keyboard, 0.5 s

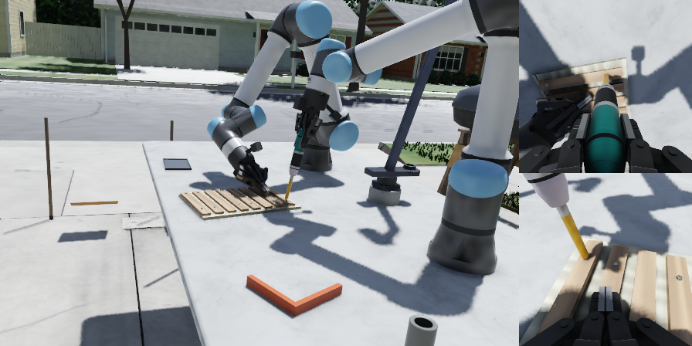R 41 406 1314, 59 52 -62, -73 1 -68, 0. L 144 247 1296, -22 97 -12, 31 -4 -95, 29. Camera 443, 2 26 96, 100 -7 0

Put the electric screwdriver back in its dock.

L> a8 r1 s4 i1 l3 x10
